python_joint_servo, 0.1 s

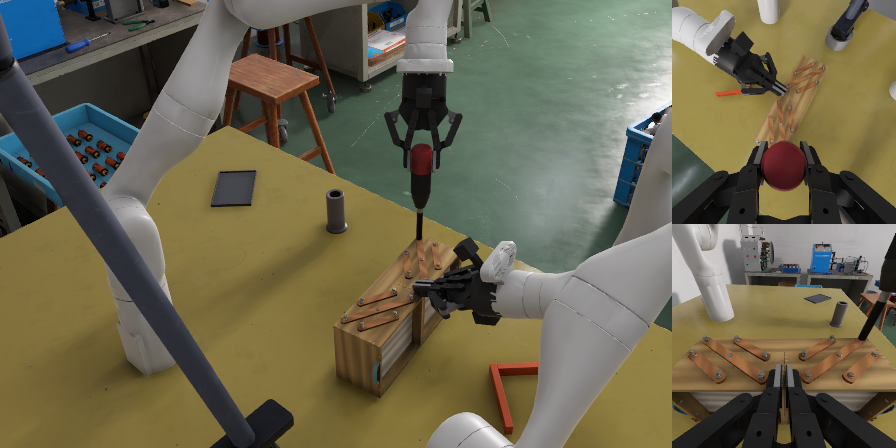R joints -10 50 -16 121 -76 58 -13, 388 -31 144, -13 92 -36, 99 14 0, 4. L joints 16 41 -1 54 -23 103 -54, 502 75 306, -40 -29 -87, -59 81 0, 35. Camera -348 -544 945, 57 56 -60, 68 -73 -4
right.servo_j([-0.171, 0.875, -0.286, 2.118, -1.325, 1.013, -0.228])
right.gripper.move(0.004)
left.servo_j([0.271, 0.717, -0.026, 0.949, -0.400, 1.791, -0.947])
left.gripper.move(0.035)

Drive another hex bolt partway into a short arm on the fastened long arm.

right.servo_j([-0.167, 0.877, -0.283, 2.120, -1.326, 1.002, -0.224])
right.gripper.move(0.007)
left.servo_j([0.272, 0.718, -0.025, 0.950, -0.397, 1.791, -0.948])
left.gripper.move(0.021)
